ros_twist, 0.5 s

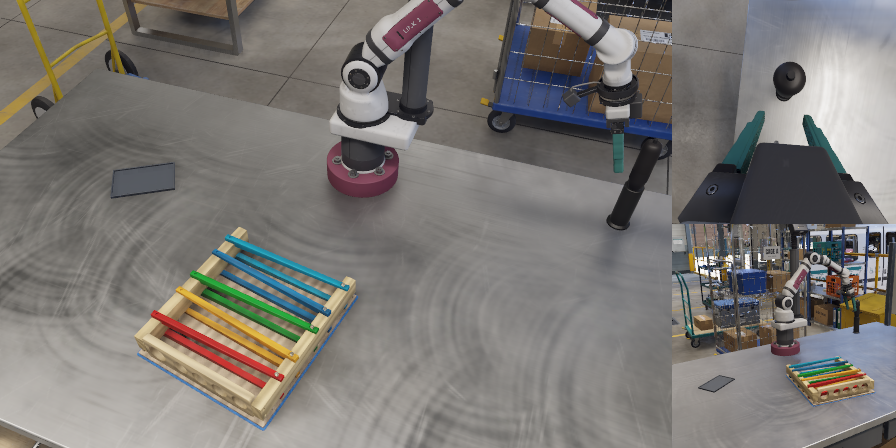R -37 528 938, -2 30 -95, 100 6 0, 56. Camera 1027 354 1741, -63 -26 -73, -36 93 -2

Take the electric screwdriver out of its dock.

twist: {linear: {x: 0.001, y: 0.035, z: -0.015}, angular: {x: 0.00, y: 0.00, z: 0.01}}
gripper: {position: 0.049}
